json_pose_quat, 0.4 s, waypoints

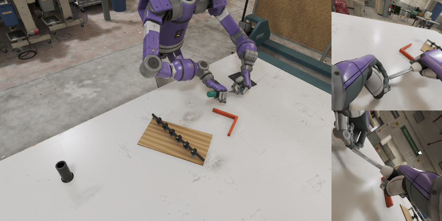R 550 -80 785, 52 -25 -81, 85 28 45, 0, tips 35 64 103, 20 37 69, 5 36 68, -9 33 62. L 507 59 779, -19 -68 -71, -97 1 24, 0, tips 17 -41 106, 19 -54 107, 7 -44 65, -10 -42 58. Base. Camera 1149 -800 1596, -61 39 -69, 53 85 1
{"right": {"position": [0.550, -0.080, 0.785], "rotation": [0.296, 0.596, 0.743, 0.068], "gripper": 0.000, "thumb": [0.035, 0.064, 0.103], "index": [0.020, 0.037, 0.069], "middle": [0.005, 0.036, 0.068], "ring": [-0.009, 0.033, 0.062]}, "left": {"position": [0.507, 0.059, 0.779], "rotation": [0.341, 0.680, -0.625, 0.176], "gripper": 0.000, "thumb": [0.017, -0.041, 0.106], "index": [0.019, -0.054, 0.107], "middle": [0.007, -0.044, 0.065], "ring": [-0.010, -0.042, 0.058]}, "base": [0.000, 0.000, 0.000]}

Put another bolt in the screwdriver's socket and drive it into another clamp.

{"right": {"position": [0.550, -0.080, 0.786], "rotation": [0.296, 0.596, 0.743, 0.067], "thumb": [0.034, 0.064, 0.102], "index": [0.021, 0.046, 0.057], "middle": [0.006, 0.043, 0.058], "ring": [-0.010, 0.043, 0.054]}, "left": {"position": [0.506, 0.061, 0.780], "rotation": [0.308, 0.690, -0.639, 0.144], "thumb": [0.018, -0.042, 0.106], "index": [0.019, -0.051, 0.105], "middle": [0.007, -0.044, 0.066], "ring": [-0.010, -0.042, 0.057]}}
